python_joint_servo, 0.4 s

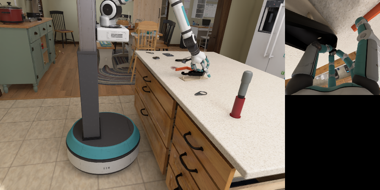R joints 26 50 101 102 22 -133, 687 -203 823, 62 11 -78, 77 14 63, 17, tips 0 -15 144, 89 -29 145, 13 12 144, -12 11 144, -89 -29 145. Torso joints 695. Base. Camera -51 -1357 1184, 23 88 -41, 97 -23 6
arm.servo_j([0.454, 0.880, 1.766, 1.781, 0.389, -2.316])
arm.gripper.move(0.017)
arm.move_thumb(0.000, -0.015, 0.144)
arm.move_index(0.089, -0.029, 0.145)
arm.move_middle(0.013, 0.012, 0.144)
arm.move_ring(-0.012, 0.011, 0.144)
arm.move_little(-0.089, -0.029, 0.145)
torso.move(0.695)
base.move(0.000, 0.000, 0.000)

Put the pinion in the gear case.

arm.servo_j([0.456, 0.893, 1.761, 1.801, 0.391, -2.339])
arm.gripper.move(0.002)
arm.move_thumb(0.000, -0.010, 0.140)
arm.move_middle(0.005, 0.008, 0.140)
arm.move_ring(-0.005, 0.007, 0.140)
